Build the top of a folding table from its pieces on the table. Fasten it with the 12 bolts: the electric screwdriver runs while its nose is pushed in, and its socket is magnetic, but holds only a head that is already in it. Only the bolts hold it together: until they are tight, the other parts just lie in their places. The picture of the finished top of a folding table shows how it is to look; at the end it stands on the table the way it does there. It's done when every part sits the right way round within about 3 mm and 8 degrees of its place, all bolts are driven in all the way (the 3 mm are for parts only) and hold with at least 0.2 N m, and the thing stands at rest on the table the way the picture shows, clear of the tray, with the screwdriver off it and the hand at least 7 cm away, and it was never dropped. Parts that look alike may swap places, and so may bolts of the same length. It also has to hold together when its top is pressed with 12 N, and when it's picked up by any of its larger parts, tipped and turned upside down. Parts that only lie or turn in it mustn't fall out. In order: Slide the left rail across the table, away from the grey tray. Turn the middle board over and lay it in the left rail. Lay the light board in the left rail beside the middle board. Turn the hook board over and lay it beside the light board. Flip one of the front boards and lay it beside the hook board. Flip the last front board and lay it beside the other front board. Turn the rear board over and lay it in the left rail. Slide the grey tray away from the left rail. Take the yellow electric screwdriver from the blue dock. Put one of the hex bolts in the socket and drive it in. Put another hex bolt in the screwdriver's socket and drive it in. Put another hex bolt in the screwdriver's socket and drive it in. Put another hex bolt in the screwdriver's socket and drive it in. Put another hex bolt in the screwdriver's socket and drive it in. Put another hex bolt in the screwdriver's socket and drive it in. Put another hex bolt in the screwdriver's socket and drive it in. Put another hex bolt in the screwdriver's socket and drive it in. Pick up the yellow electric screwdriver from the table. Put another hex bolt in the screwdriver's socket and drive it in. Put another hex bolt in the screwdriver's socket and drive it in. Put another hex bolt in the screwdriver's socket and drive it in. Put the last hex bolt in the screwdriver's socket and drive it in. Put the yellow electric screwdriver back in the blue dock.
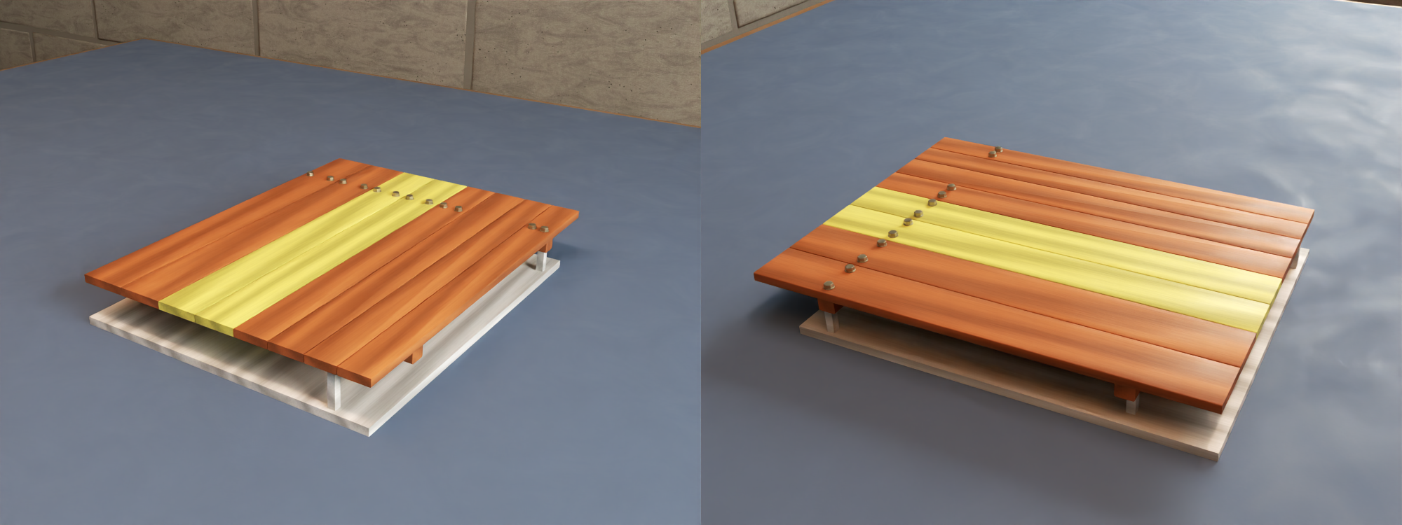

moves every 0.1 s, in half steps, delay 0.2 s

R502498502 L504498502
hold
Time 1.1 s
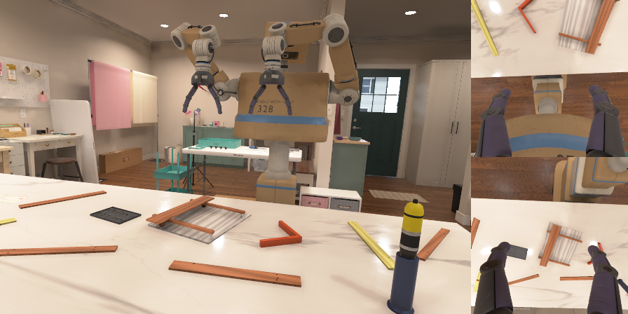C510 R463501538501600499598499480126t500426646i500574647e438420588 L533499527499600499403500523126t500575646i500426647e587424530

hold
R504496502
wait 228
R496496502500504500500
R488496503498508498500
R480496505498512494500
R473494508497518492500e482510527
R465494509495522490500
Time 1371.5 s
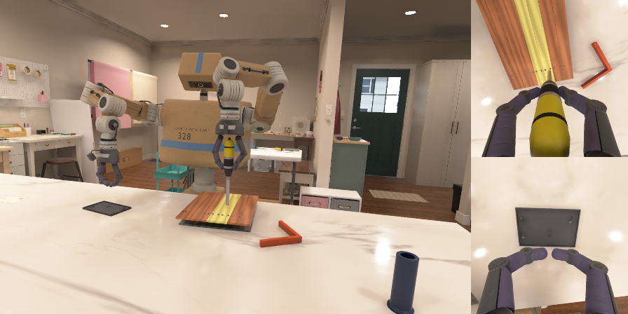C510 R384577514498600499409499542006t500489630i500511630e352490554 L492544474502600501595499468025t500521646i500479646e531471516

R502554506490508503500
R500532504492506503500
R500514504
R500504502
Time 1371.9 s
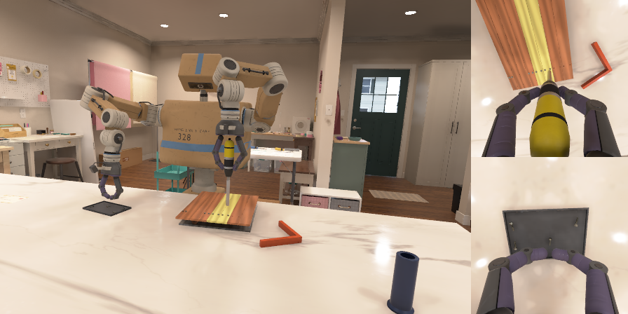C510 R384590514495600493412499547006t500489630i500511630e352494553 L492544474502600501595499468025t500521646i500479646e530472516

R500500502
hold
hold
hold
hold
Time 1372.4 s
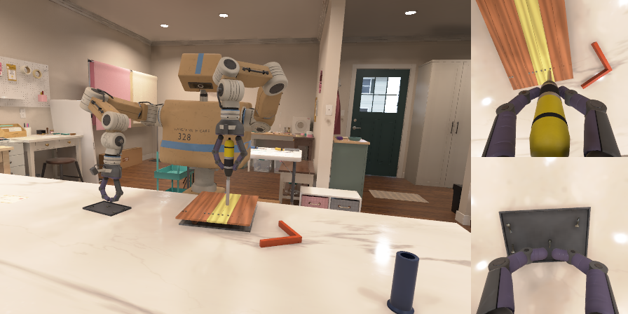C510 R384591514495600492412499548006t500489630i500511630e352496553 L492544474502600501595499468025t500521646i500479646e530471516

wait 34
R500500502
R500508502
R500514502
R500516502
R498516502
R498512502
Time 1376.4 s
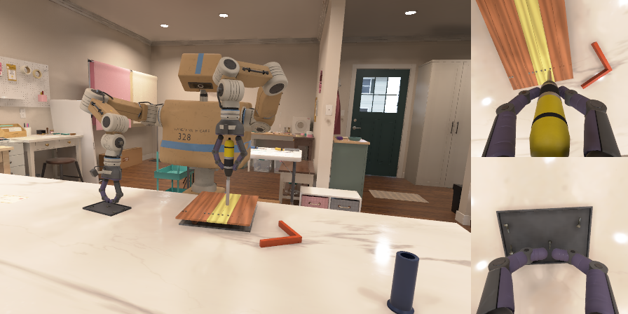C510 R384593514495600492412499548006t500489630i500511630e352497553 L492544474502600501595499468025t500521646i500479646e530471516

R500508502
hold
hold
Rt500499501
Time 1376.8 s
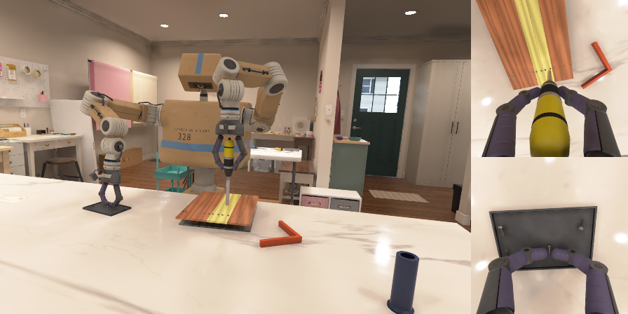C510 R384596514495600492412499548005t500489630i500511630e352499552 L492544474502600501595499468025t500521646i500479646e530471516

R500500504t500501500i500499500
Rt500503499i500496498
R500502504t500504498i500494497
R500504502t500504498i500493497
Rt500503499
hold
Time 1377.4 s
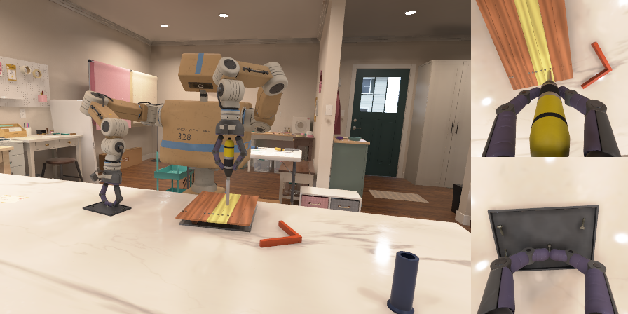C510 R384597514495600492412499548000t500492628i500508629e352500552 L492544474502600501595499468025t500521646i500479646e530471516

hold
R498502502i500495498
Rt500503499
hold
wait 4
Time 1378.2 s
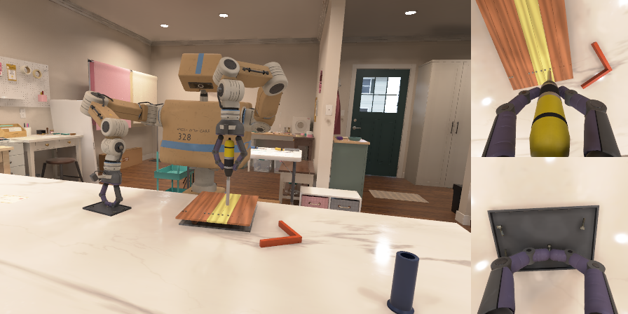C510 R384597514495600492412499548000t500493628i500507628e352500552 L492544474502600501595499468025t500521646i500479646e530471516

hold
R500500502t500502500i500496499
R500496502i500497499
R500492502
R500486502
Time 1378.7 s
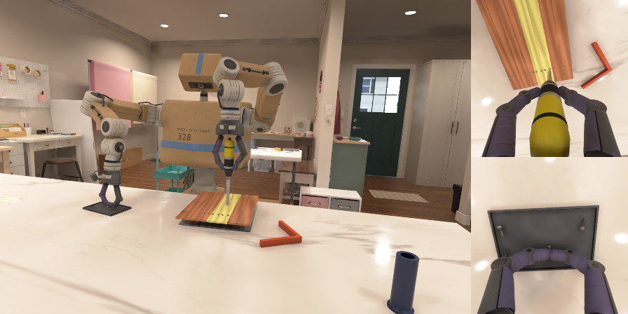C510 R384597514495600492412499548000t500493628i500507628e352500552 L492544474502600501595499468025t500521646i500479646e530471516

R500484502
R500486502
R500490502
hold
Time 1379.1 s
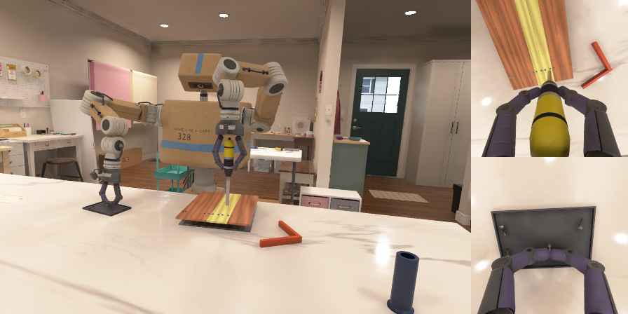C510 R384595514495600492412499548000t500493629i500507629e352499552 L492544474502600501595499468025t500521646i500479646e530471516

hold
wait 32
L502498504
L502504504
L502512504e500500496
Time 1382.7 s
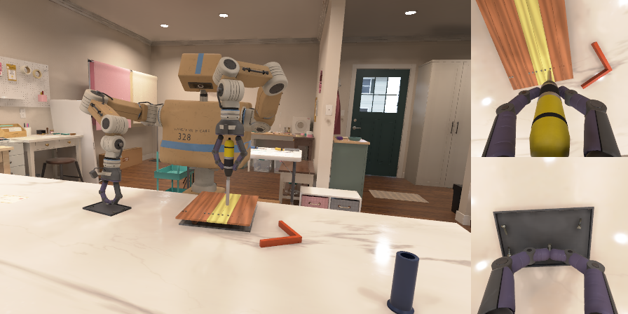C510 R384594514495600492412499548000t500493629i500507629e352498553 L492544474502600501595499468025t500521646i500479646e530471516

L504520504e502498498
L504522504
L504518504e498504498
L502510502
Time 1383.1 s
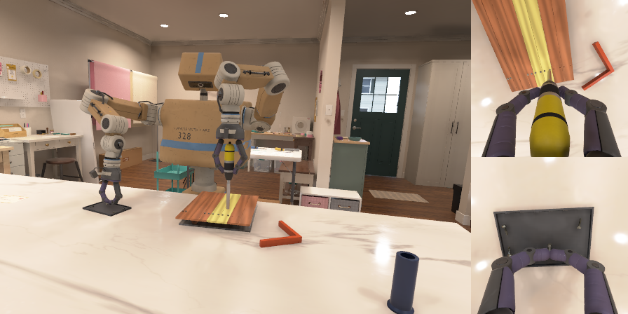C510 R384594514495600492412499548000t500493629i500507629e352498552 L492548474502600501595498468025t500521646i500479646e532471516

L500504504
L500502504
hold
hold
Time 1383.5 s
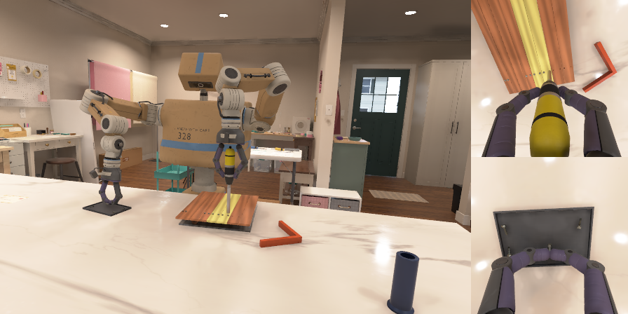C510 R384594514495600492412499548000t500493629i500507629e352498552 L492551474502600501595499468025t500521646i500479646e532472516

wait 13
L500498504
hold
L500500502
L500500502
L500500502
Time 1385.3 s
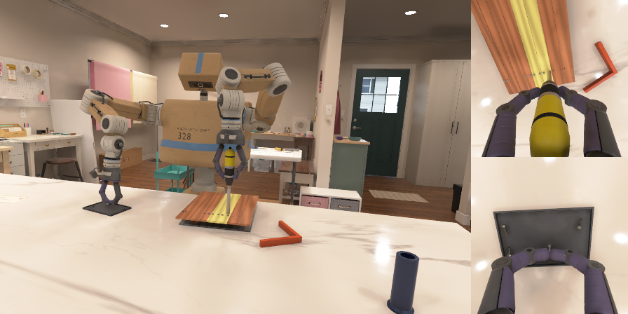C510 R384594514495600492412499548000t500493629i500507629e352498552 L492551474502600501595499467025t500521646i500479646e533472515

L500500504
L502500504
L502500504
L500502502
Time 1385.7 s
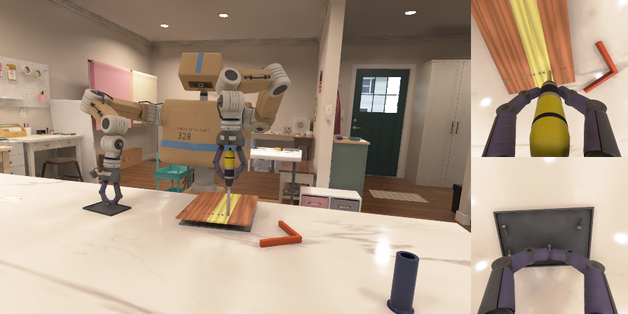C510 R384594514495600492412499548000t500493629i500507629e352498552 L492552474502600501595499468025t500521646i500479646e533473515

L500504502
L500506504
L502506504
L502506502
